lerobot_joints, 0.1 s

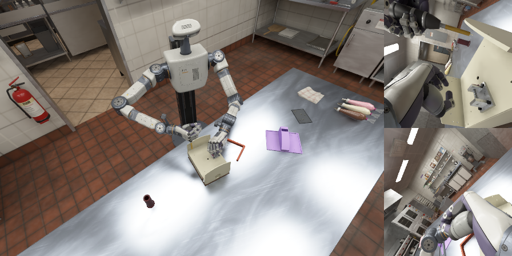R joints 74 59 -85 102 33 15 136, 600 -107 305, -2 100 5, 100 2 4, 0, tips 15 28 123, 21 40 122, 6 41 122, -10 39 74, -22 38 72. L joints 47 9 -39 80 51 -44 -53, 702 -55 146, 66 -20 -72, -13 92 -37, 4, tips 18 -33 107, 18 -60 108, 7 -44 74, -10 -40 66, -21 -39 60. Torso joints 630. Base. Camera 1245 -323 1075, -64 17 -75, 32 94 -7
{"right_j1.pos": 73.6, "right_j2.pos": 58.9, "right_j3.pos": -84.7, "right_j4.pos": 102.0, "right_j5.pos": 33.2, "right_j6.pos": 14.9, "right_j7.pos": 136.5, "right_grip.pos": 0, "right_thumb_x.pos": 15.0, "right_thumb_y.pos": 27.9, "right_thumb_z.pos": 123.2, "right_index_x.pos": 21.4, "right_index_y.pos": 39.8, "right_index_z.pos": 121.7, "right_middle_x.pos": 5.6, "right_middle_y.pos": 41.3, "right_middle_z.pos": 122.3, "right_ring_x.pos": -9.9, "right_ring_y.pos": 38.6, "right_ring_z.pos": 73.9, "right_little_x.pos": -22.0, "right_little_y.pos": 37.5, "right_little_z.pos": 72.2, "left_j1.pos": 46.9, "left_j2.pos": 9.0, "left_j3.pos": -38.6, "left_j4.pos": 79.8, "left_j5.pos": 50.5, "left_j6.pos": -44.2, "left_j7.pos": -53.4, "left_grip.pos": 4, "left_thumb_x.pos": 17.6, "left_thumb_y.pos": -33.0, "left_thumb_z.pos": 106.7, "left_index_x.pos": 18.0, "left_index_y.pos": -60.5, "left_index_z.pos": 107.8, "left_middle_x.pos": 6.7, "left_middle_y.pos": -43.7, "left_middle_z.pos": 74.2, "left_ring_x.pos": -9.9, "left_ring_y.pos": -39.9, "left_ring_z.pos": 66.2, "left_little_x.pos": -21.5, "left_little_y.pos": -39.4, "left_little_z.pos": 59.7, "t1.pos": 629.7, "forward.pos": 0.0, "left.pos": 0.0, "turn_left.pos": 0.0}

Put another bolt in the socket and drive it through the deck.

{"right_j1.pos": 74.8, "right_j2.pos": 59.9, "right_j3.pos": -88.9, "right_j4.pos": 99.8, "right_j5.pos": 30.3, "right_j6.pos": 20.4, "right_j7.pos": 137.6, "right_grip.pos": 0, "right_thumb_x.pos": 16.8, "right_thumb_y.pos": 29.9, "right_thumb_z.pos": 122.4, "right_index_x.pos": 20.8, "right_index_y.pos": 38.4, "right_index_z.pos": 121.4, "right_middle_x.pos": 5.6, "right_middle_y.pos": 40.6, "right_middle_z.pos": 122.5, "right_ring_x.pos": -10.1, "right_ring_y.pos": 39.9, "right_ring_z.pos": 65.7, "right_little_x.pos": -21.5, "right_little_y.pos": 39.5, "right_little_z.pos": 59.3, "left_j1.pos": 49.4, "left_j2.pos": 3.0, "left_j3.pos": -36.9, "left_j4.pos": 70.7, "left_j5.pos": 51.0, "left_j6.pos": -41.1, "left_j7.pos": -47.8, "left_grip.pos": 4, "left_thumb_x.pos": 17.6, "left_thumb_y.pos": -33.7, "left_thumb_z.pos": 106.8, "left_index_x.pos": 18.6, "left_index_y.pos": -59.8, "left_index_z.pos": 107.9, "left_middle_x.pos": 6.6, "left_middle_y.pos": -43.8, "left_middle_z.pos": 74.3, "left_ring_x.pos": -9.9, "left_ring_y.pos": -39.8, "left_ring_z.pos": 66.2, "left_little_x.pos": -21.3, "left_little_y.pos": -39.5, "left_little_z.pos": 59.7, "t1.pos": 630.4, "forward.pos": 0.0, "left.pos": 0.0, "turn_left.pos": 0.0}
